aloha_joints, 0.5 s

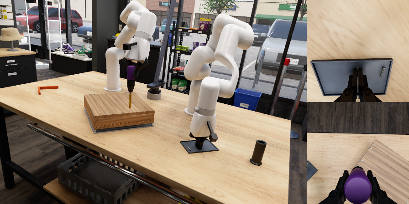R joints 99 34 -62 86 14 58 -140, 494 149 293, 43 2 -90, 3 -100 -1, 36. L joints -74 22 48 136 -29 34 -136, 448 501 28, -1 -1 -100, 73 -68 0, 2. Camera 1324 738 522, -82 -46 -34, -51 85 9
[-1.297, 0.376, 0.842, 2.378, -0.510, 0.586, -2.372, 0.02, 1.731, 0.598, -1.078, 1.498, 0.248, 1.004, -2.436, 0.40]

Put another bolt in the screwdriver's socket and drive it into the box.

[-1.297, 0.376, 0.842, 2.378, -0.510, 0.586, -2.372, 0.00, 1.749, 0.585, -1.087, 1.524, 0.238, 0.990, -2.433, 0.01]
